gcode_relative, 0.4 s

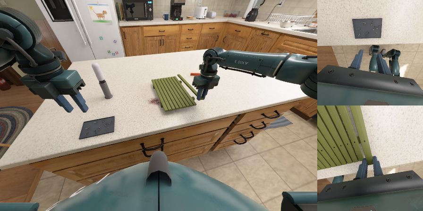R 543 -226 68, -7 -2 -100, 26 -97 0, 17. L 347 266 190, 0 0 -100, 0 -100 0, 40. Base. Head 0 45. Camera 111 0 437, 71 0 -71, 0 -100 0

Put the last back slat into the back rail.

T1 G91 G1 X-5.3 Y9.1 Z-4.8 A0.5 B-0.3 C-0.1 S0.0
